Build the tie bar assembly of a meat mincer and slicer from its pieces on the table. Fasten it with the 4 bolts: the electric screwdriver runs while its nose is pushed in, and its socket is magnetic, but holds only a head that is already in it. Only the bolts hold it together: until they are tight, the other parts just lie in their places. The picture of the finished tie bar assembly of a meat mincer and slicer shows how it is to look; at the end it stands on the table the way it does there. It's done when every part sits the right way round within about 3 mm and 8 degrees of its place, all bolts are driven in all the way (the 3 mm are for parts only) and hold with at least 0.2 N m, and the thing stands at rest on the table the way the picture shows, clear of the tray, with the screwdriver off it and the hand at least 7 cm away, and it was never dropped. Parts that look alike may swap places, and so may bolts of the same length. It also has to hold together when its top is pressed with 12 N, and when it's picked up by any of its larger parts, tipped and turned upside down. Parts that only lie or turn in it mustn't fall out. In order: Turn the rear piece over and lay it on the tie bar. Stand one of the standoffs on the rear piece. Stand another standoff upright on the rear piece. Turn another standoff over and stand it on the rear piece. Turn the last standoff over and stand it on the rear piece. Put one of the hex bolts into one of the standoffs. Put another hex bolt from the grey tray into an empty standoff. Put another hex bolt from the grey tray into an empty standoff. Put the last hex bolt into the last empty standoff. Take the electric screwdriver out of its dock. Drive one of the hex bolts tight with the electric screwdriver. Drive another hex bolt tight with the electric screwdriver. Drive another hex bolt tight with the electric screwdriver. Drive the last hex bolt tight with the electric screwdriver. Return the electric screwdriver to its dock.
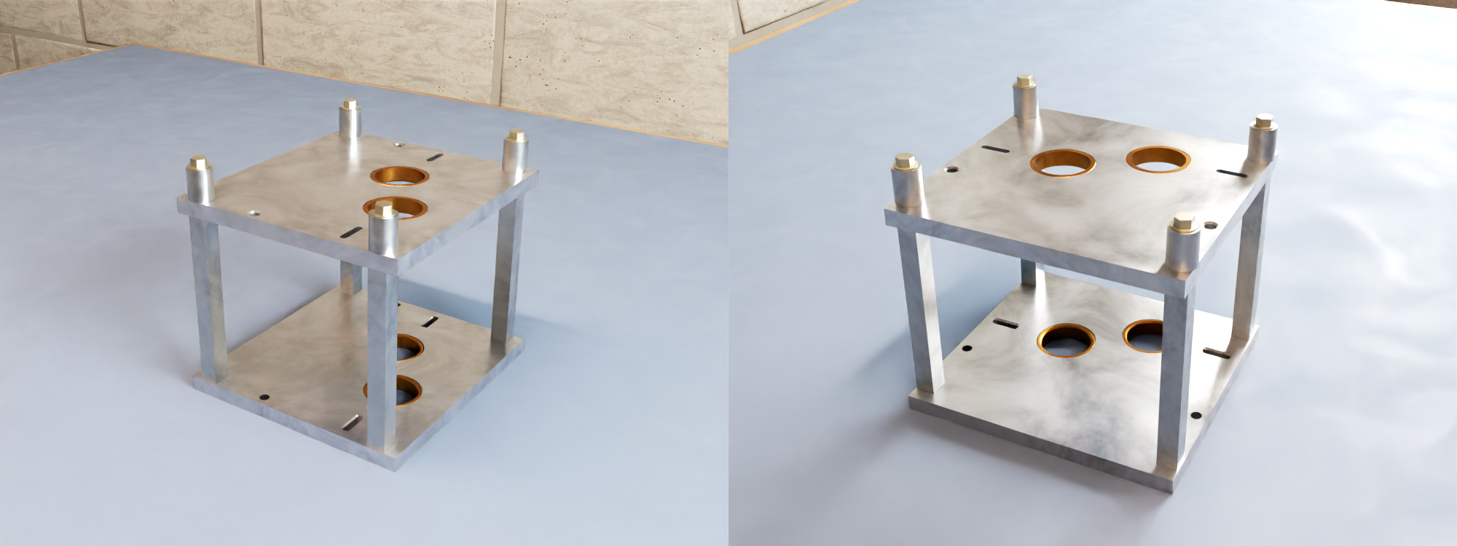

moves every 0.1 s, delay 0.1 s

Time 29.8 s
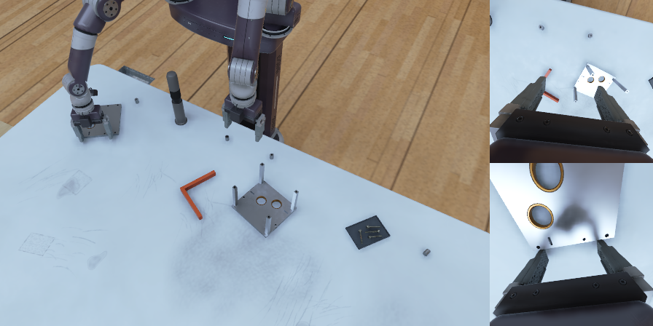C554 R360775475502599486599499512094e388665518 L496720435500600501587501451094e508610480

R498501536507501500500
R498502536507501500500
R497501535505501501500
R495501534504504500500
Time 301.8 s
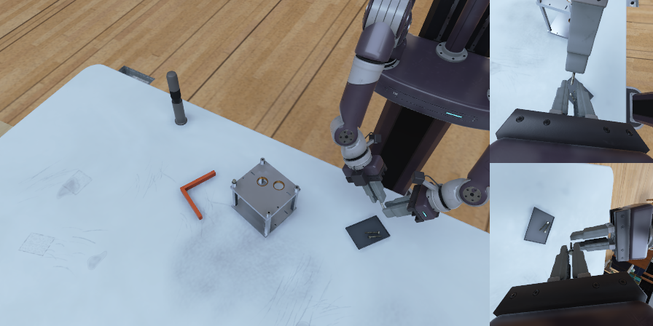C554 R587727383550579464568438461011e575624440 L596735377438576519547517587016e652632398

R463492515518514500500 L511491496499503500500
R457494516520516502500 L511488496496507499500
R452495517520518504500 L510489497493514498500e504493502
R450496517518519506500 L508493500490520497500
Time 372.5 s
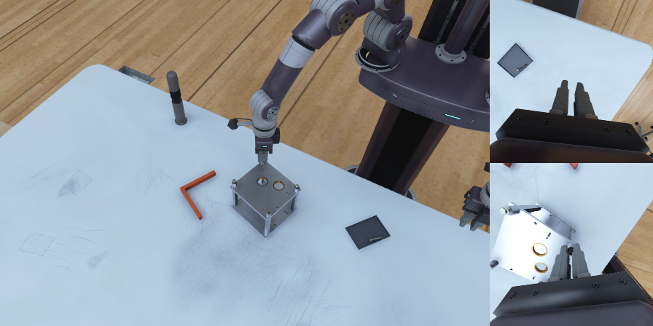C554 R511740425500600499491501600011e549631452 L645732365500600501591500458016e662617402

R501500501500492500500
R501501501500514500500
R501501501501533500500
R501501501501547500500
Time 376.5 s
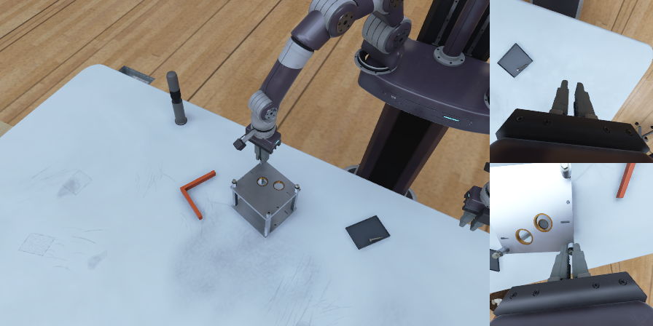C554 R511741425502600499422502562011e549632452 L645732365500600501591500458016e662618402

hold
hold
hold
hold
hold
hold
hold
hold
hold
hold
hold
R501496501
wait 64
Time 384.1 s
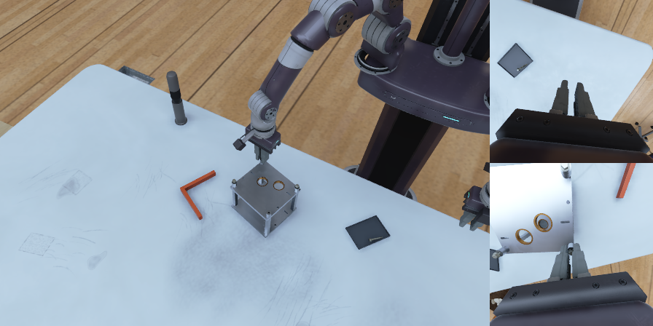C554 R511741425501600499421502562011e549632452 L645732365500600501591500458016e662618402

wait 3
R502497501
hold
hold
R502498501
hold
hold
R502498501500500500514
R502498501500500500511
hold
hold
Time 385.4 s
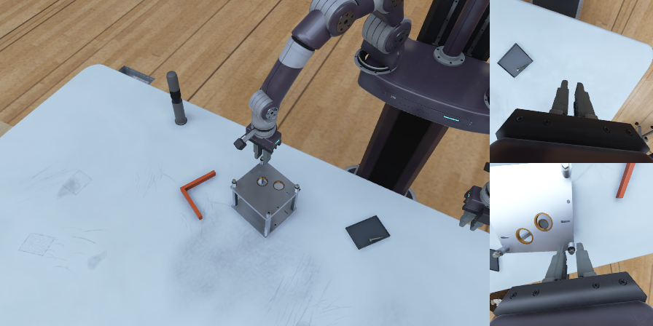C554 R511740425501600499421501562022e549632452 L645732365500600501591500458016e662618402

R500499500
R500496500
R501492501
R501490501
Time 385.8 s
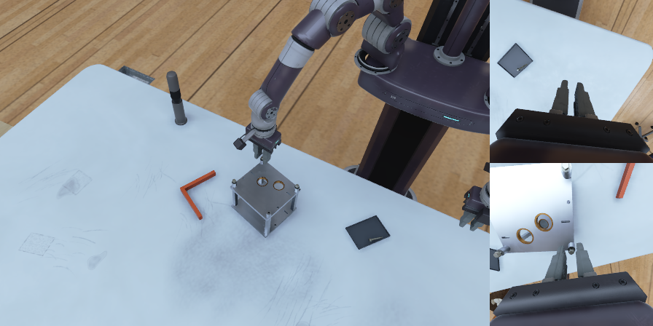C554 R511739425501600499421502562022e550631453 L645732365500600501591500458016e662618402

R501489501
R500490500
R500491500
hold
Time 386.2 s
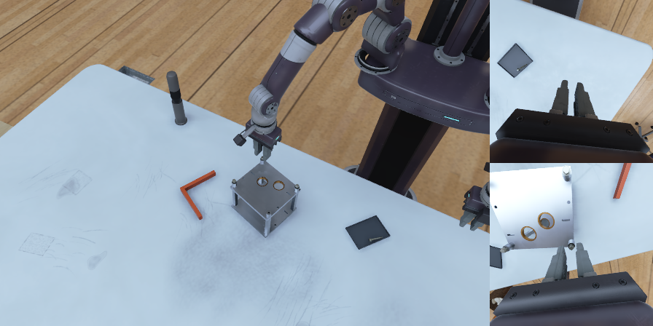C554 R511736425501600499421502562022e550629453 L645732365500600501591500458016e662618402

hold
R501499500
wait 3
R501498501
R501494501 L501494501
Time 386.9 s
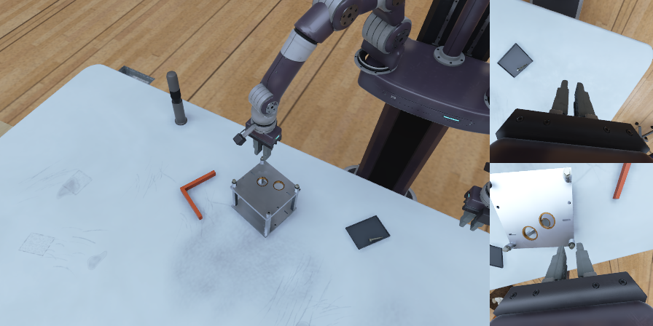C554 R511735425502600499421502562022e551628453 L645732365500600501591500458016e662618402

R501487501e499488500 L501487501e500488500
R501482501 L501482500e499482498
R501484501 L501485500
L501493501
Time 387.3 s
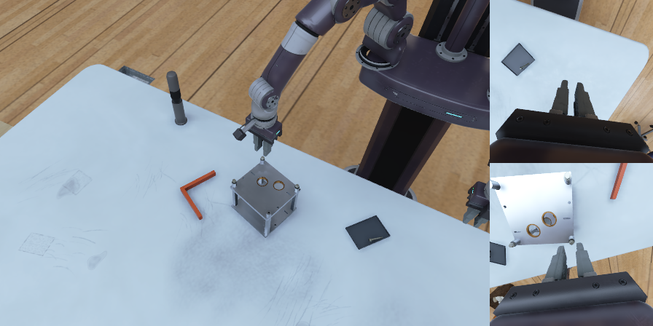C554 R511729425501600499421502562022e551622453 L645726365500600501591500458016e663612403

R501497500
hold
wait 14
R501499501500499500500
R502496500500498500500
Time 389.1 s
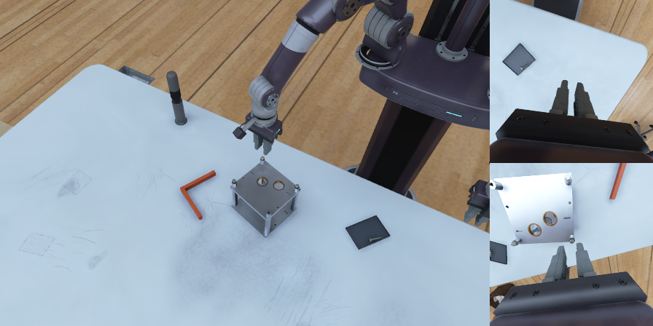C554 R511728425502600499421502562022e551622453 L645725365500600501591500458016e663612403

R503492499500495500500
R505488498499488500500
R508487497499482500500
R511487495500474500500
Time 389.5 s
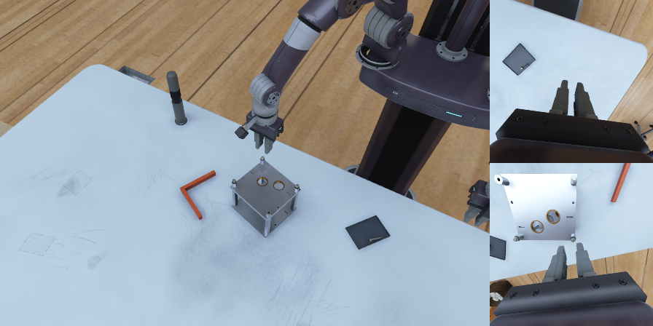C554 R512725424502600499414502551022e553619454 L645725365500600501591500458016e663612403

R512489494500467499500
R514491492499463499500
R516493491499462499500
R518494490499461500500
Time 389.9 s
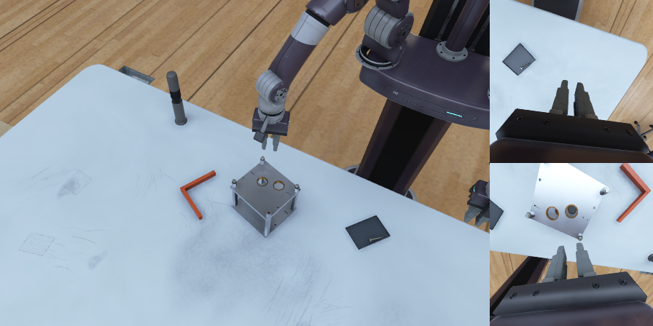C554 R517721421503600499401503511022e556617453 L645725365500600501591500458016e663612403

R520495490498462500500
R522496489498462499500
R523497488499461499500
R524499487499461500500
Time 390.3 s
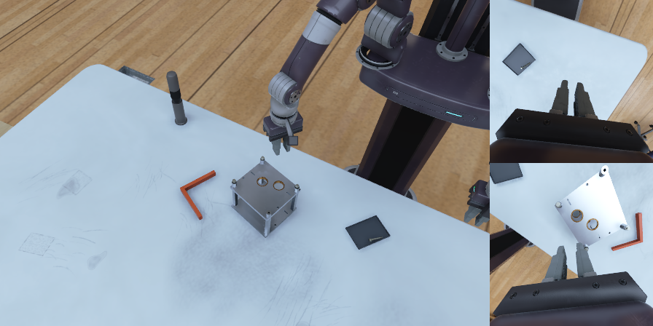C554 R525719417504600498411502455022e561614452 L645725365500600501591500458016e663612403

R524499486498461500500
R526500486498461499500
R528502486499461499500
R528503486498462500500
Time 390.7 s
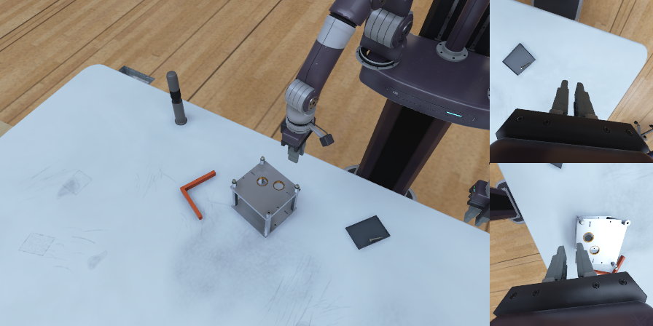C554 R535719411505600499451501413022e566613449 L645725365500600501591500458016e663612403

R528503485498462500500
R529503485498462499500
R529505485498462499500
R529506485498461499500e512507492
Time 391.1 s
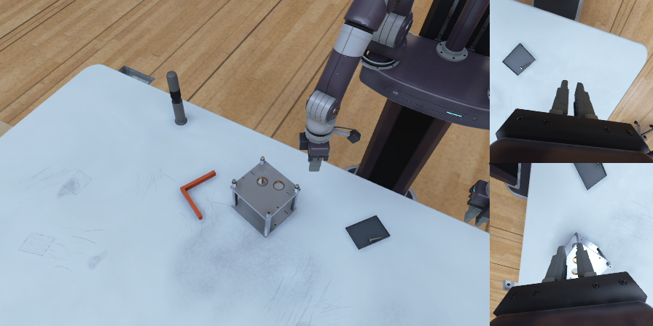C554 R547721404505600499506499400022e571613445 L645725365500600501591500458016e663612403

R529506485498461499500
R529507485498461499500
R528508485498462500500
R529511485498462499500
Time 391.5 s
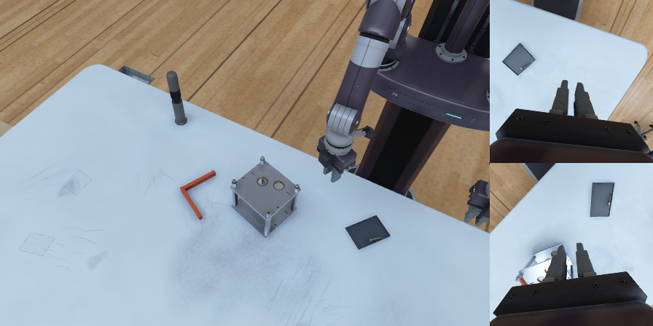C554 R561725397507600500566496425022e578617440 L645725365500600501591500458016e663612404

R529512485497461499500
R528513485497461499500
R527514484497462499503 L500499501
R526516484497462499500
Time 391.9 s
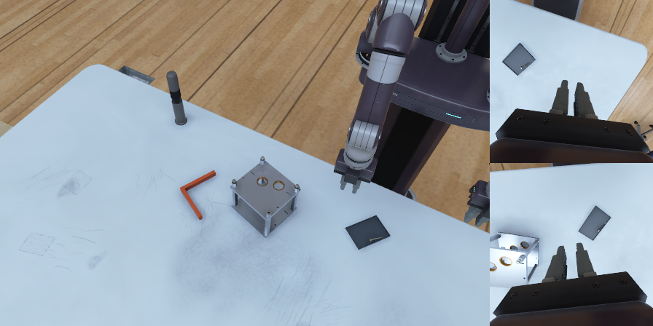C554 R572729391507600501594494467022e582620435 L645725365500600501591500458016e663613404

R524517485497462499496
R523518487497462499500
R523519487497461499500
R522520488497461499500
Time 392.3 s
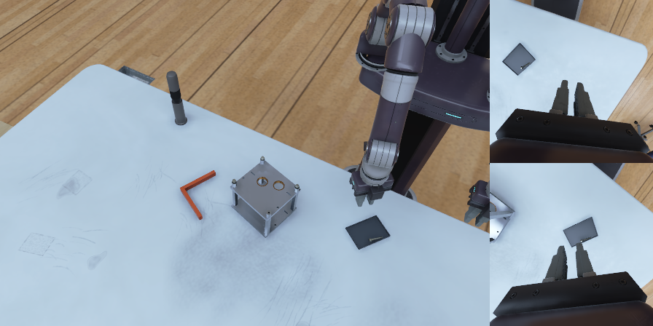C554 R584738384508600502595492531021e588629427 L645725365500600501591500458016e663612404

R521521489497461499500
R519523490496462498500
R517524491496462498500
R514524492496462499500e507525493
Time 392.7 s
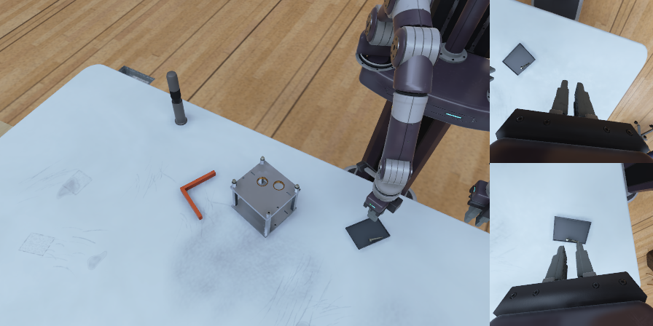C554 R593748379509600503562492578021e592639422 L645725365500600501591500458016e663612404

R511523494496462499500 Le499498497
R510525496496462498500e504525494
R508525496496464498500 Le498497496
R507527499497470499500
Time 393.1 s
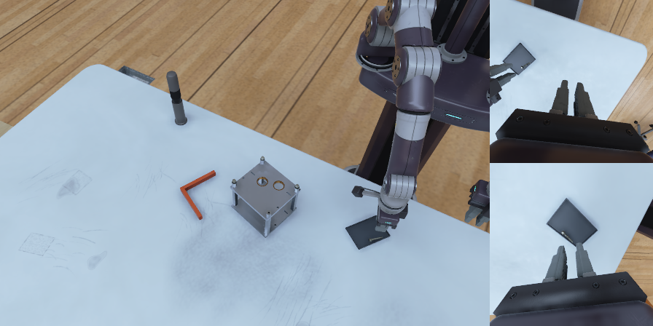C554 R597757376510599503517495598021e594646419 L645725365500600500591500458016e663612404

R505521497497477499500
R503519499498485499500
R501512499498492499500
R500506500498497500500
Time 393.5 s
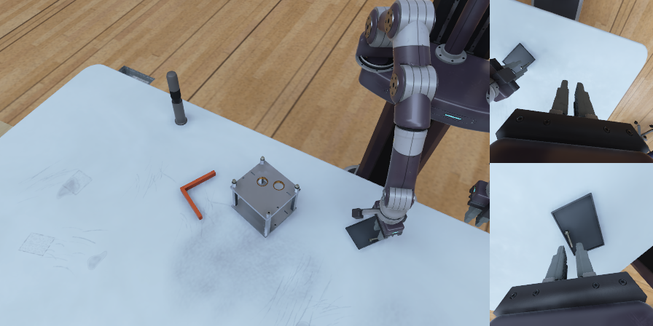C554 R600768375511599504479498598021e595657417 L645725365500600501591500458016e663612403

R500502502499499500500
hold
hold
hold
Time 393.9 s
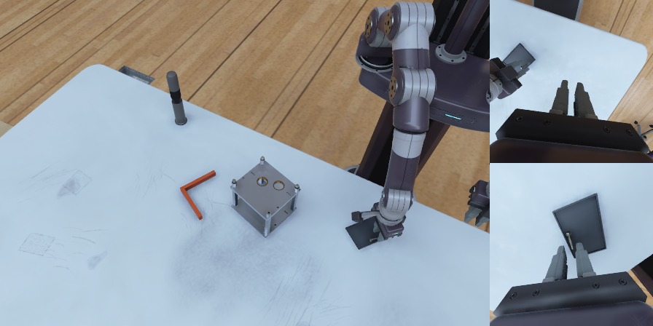C554 R600769375511599503478500597021e595657417 L645725365500600501591500458016e663612403

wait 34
R499500501500500500497
R499501501500499500507
R499502501500498500490
R500503500500498500496
R500504500
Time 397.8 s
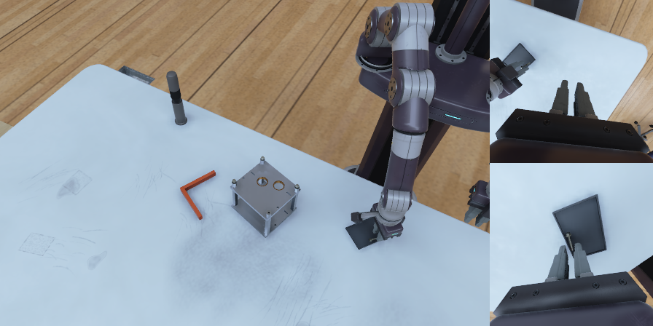C554 R600770375511599503476499597011e595658417 L645725365500600501591500458016e663612403

R500505501500499500500
R499505501500498500496
R499504501
R499504501
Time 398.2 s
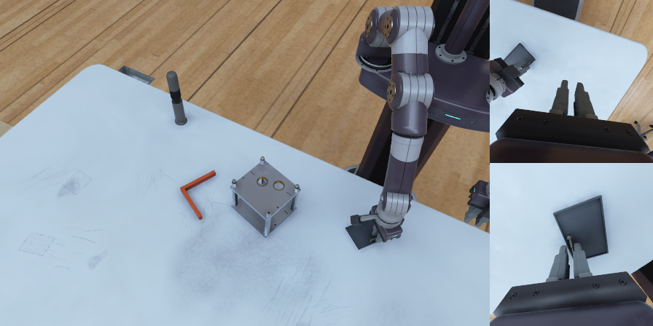C554 R600772375511599504474499597014e595660416 L645725365500600501591500458016e663612403

R500503501
R500503501
R500503501
R500503501
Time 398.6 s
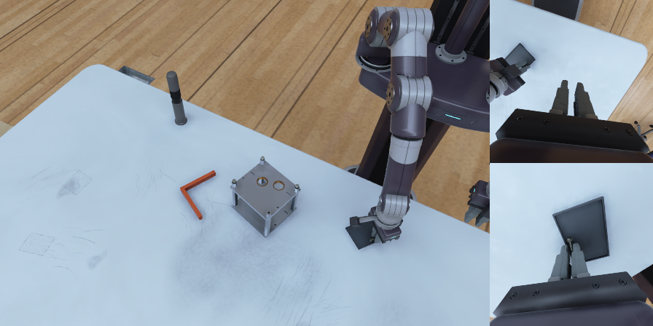C554 R599774375511599504474499596010e595663416 L645725365500600501591500458016e663612403

R500502501
R500499501
hold
hold
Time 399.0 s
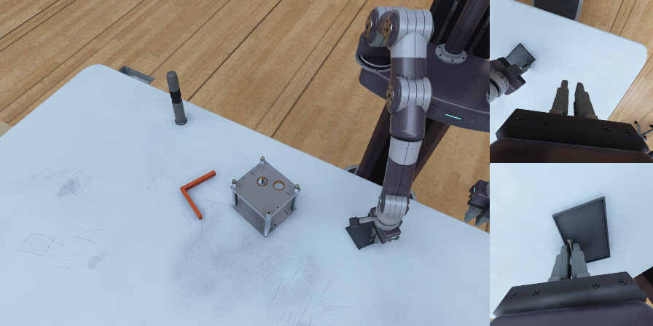C554 R599775375510599504474499596010e595663416 L645725365500600501591500458016e663612403

hold
hold
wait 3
R500499501499500500491
hold
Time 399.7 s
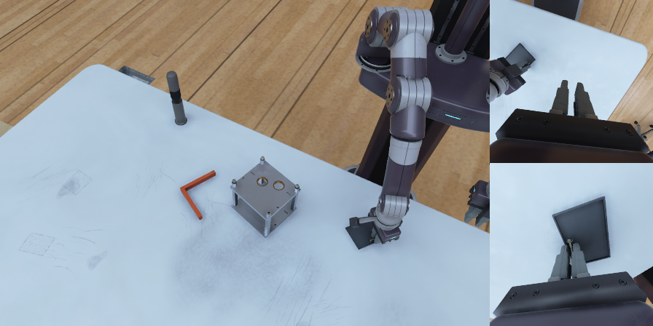C554 R599775375511599503474499596005e595663416 L645725365500600501591500458016e663612403

hold
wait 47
R500496501
R500492502
R502485505
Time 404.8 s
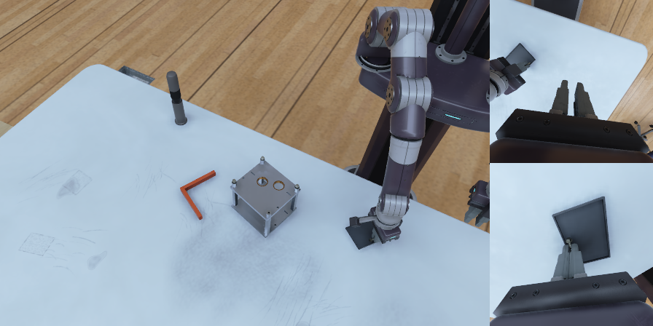C554 R599774375511599503474500596004e595662416 L645725365500600501591500458016e663612403

R504478509
R508473517
R513472525501500500500
R518475532
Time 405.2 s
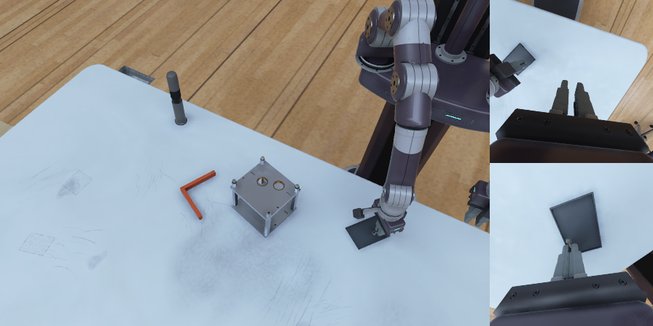C554 R602764380510599502474501597004e597649420 L645725365500600501591501458016e663612403

R522479538
R521485538
R518490535
R514494527
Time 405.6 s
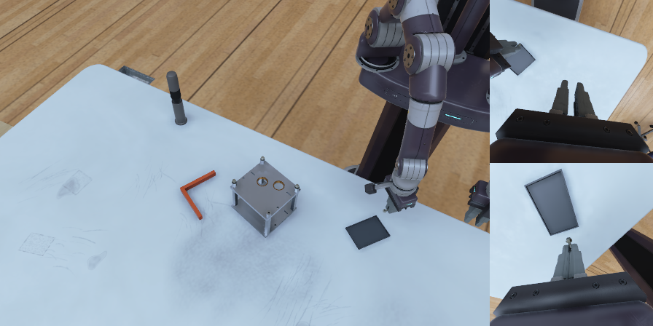C554 R610757394510599502474500597004e602638428 L645725365500600501591501458016e663612403

R510496519
R505498511
hold
hold
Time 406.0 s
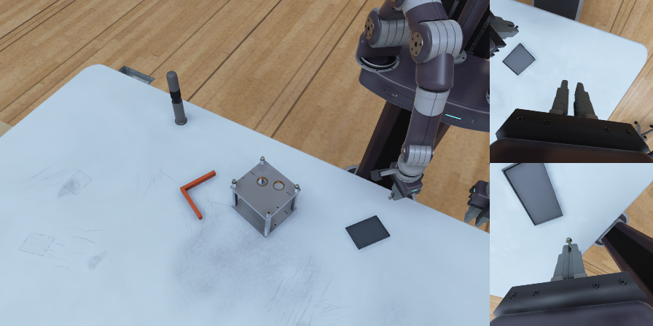C554 R614755401510599503474500596004e604636431 L645725365500600501591500458016e663612403

hold
hold
hold
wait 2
B501495500
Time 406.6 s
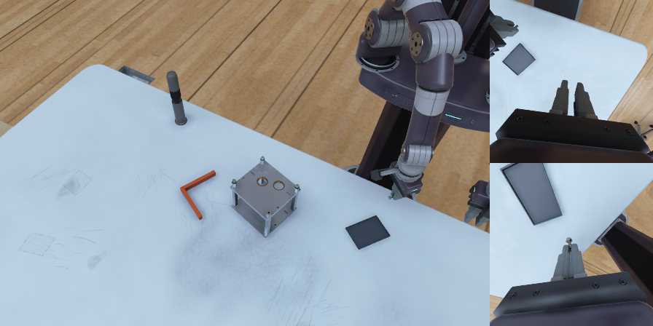C554 R614755401510599503474499596004e604636431 L645725365500600501591500458016e663612403

B502485500
B503474500
B504465500
B506456500
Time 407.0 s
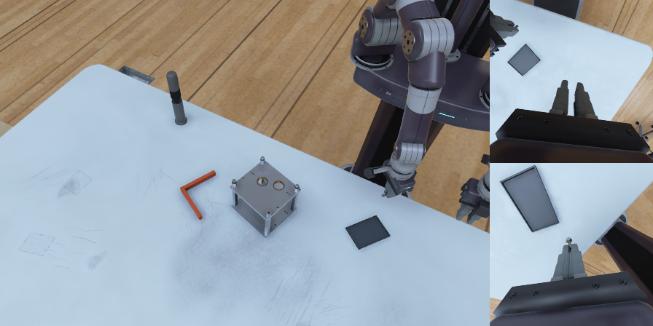C554 R605755405510599503474499596004e594636434 L636725369500600501591501458016e653612407

B507448500
B508441501
B508436501
B508433500
